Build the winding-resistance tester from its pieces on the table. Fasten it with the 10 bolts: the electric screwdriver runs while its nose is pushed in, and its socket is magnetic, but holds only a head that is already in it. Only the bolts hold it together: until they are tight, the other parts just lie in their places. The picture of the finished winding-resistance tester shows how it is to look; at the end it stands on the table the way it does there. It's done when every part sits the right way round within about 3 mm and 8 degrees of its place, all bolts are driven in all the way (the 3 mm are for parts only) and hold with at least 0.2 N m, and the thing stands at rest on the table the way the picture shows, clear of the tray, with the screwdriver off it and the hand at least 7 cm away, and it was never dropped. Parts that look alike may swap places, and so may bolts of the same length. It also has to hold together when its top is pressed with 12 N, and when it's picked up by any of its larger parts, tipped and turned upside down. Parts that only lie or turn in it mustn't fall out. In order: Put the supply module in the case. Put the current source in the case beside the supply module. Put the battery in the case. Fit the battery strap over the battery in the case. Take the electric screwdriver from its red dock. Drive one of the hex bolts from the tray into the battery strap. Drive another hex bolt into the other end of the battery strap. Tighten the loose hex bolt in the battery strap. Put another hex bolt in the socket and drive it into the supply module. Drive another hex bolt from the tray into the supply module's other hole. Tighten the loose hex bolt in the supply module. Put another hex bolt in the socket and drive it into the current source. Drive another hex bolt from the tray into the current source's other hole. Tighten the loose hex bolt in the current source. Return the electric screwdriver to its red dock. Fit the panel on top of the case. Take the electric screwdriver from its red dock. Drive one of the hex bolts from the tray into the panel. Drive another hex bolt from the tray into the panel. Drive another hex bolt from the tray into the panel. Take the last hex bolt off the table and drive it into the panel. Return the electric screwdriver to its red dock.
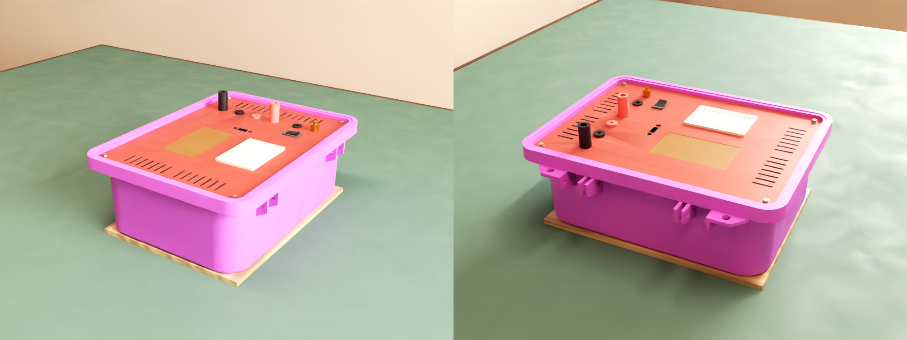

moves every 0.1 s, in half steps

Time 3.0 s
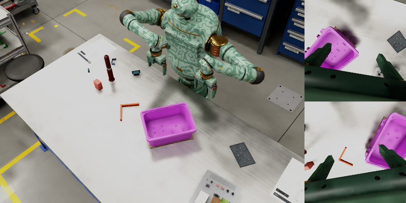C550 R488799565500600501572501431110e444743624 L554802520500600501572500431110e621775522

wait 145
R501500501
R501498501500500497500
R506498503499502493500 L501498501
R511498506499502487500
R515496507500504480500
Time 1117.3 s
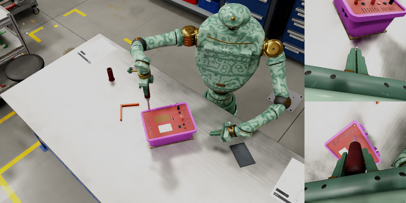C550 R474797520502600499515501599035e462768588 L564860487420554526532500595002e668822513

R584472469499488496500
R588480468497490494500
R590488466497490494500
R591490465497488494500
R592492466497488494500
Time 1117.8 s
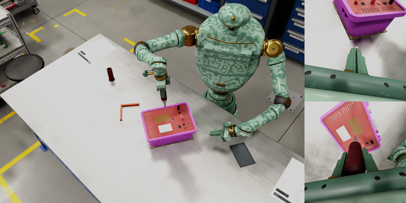C550 R498793510507600497505502600035e466765575 L564860487420554526532500595002e668822513

R592494469497488494500
R592496469494488494500e531510443
R592496469494488494500
R592500469497488494500
R592502472497488494500
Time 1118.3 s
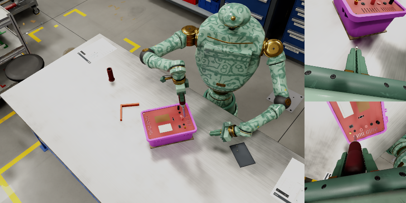C550 R523793502512599496493505600035e475766559 L564860487420554526532500595002e667822513

R591506470494490494500
R591510470494490494500
R587520472497488494500e550530448
R581528472497488494500
R568540473496492496500
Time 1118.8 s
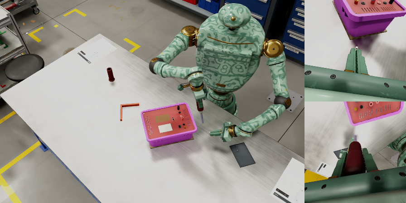C550 R545798494517598494484508598035e488771545 L564860487420554526532500595002e668823513

R554548481496494496500
R538550488497496497500
R523546492499498499500
R513536496499498499500
R506522500
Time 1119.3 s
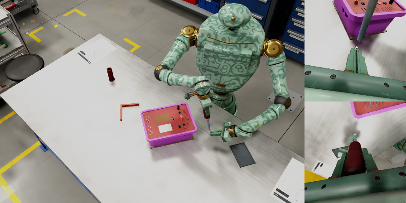C550 R555811491519598493481511597035e495782541 L564860487420554526532500595002e668822513

R501508501
hold
hold
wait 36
R501498501
R504502499
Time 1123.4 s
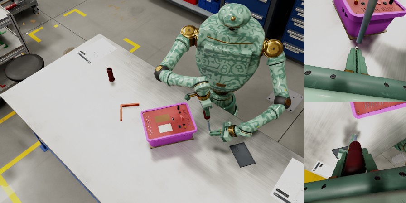C550 R555812491519598493481511597035e495783541 L564860487420553526532500595002e668822513

R509504497
R510504499
R508504500500500497500
R504504501
R499504501
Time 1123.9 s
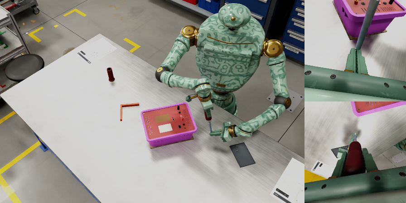C550 R556815490520598493481511598035e496785541 L564860487420554526532500595002e668822513

R496504501
R497504503
R497502503
R496502504
hold
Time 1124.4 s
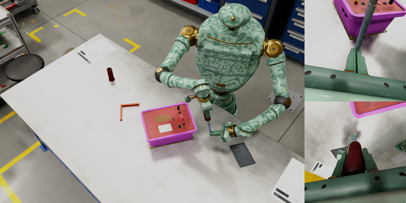C550 R555816490520598493481511598035e496786542 L564860487420554526532500595002e668822513

R497500503
R499500501 L501496501
R501496501 L501498501
R501496501
hold
hold
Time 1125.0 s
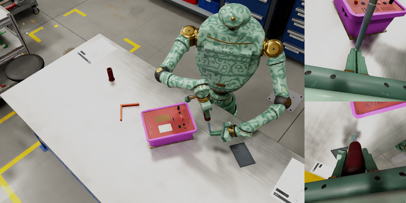C550 R555816490520598493481511598035e495786542 L565860487420554526532500595002e668822513

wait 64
R500498500
R500498497
R503498497
R506496500
R504496504
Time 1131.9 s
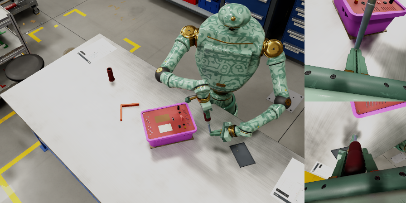C550 R555816490520598493481511598035e496786542 L565860487420554526532500595002e668822513

R501498507
R497500506
R494500503
R496498499
R499498496
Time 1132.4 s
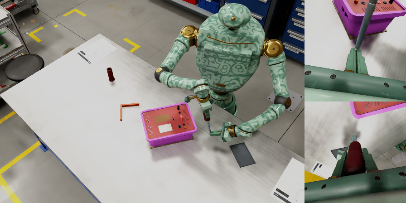C550 R555816490520598493481511598035e495786542 L565860487420554526532500595002e668822513

R503498497
R506496500499500501500
R506496503496484501500
R501498504489454503500
R501498504486434503500
